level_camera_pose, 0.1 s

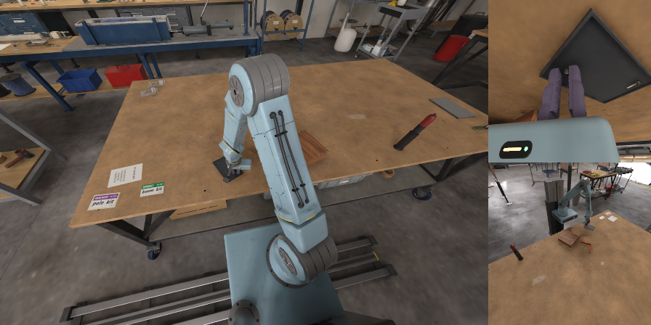R -45 653 446, 0 100 7, -100 0 7, 11. Base. Camera 675, 0 79 61, 100 0 0
R489663361500600507400500507011 B500500500

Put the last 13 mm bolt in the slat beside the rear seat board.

R489664361500600507400500507011
